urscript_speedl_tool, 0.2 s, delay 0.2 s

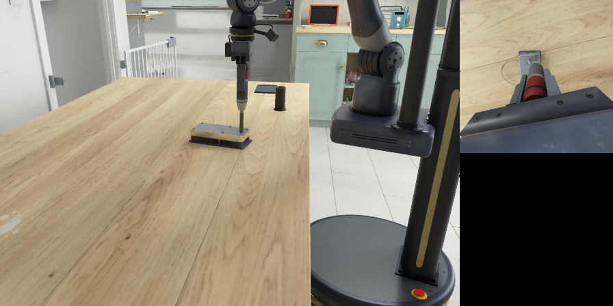R 32 243 1089, -1 100 0, -11 0 -99, 31. Base. Camera 429, 0 38 93, 100 0 0

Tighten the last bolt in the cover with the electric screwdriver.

speedl(in_tool([-0.003, 0.002, -0.004, 0.00, 0.00, 0.00]), a=5)
rq_move(255)
set_base([0.000, 0.000, 0.00])
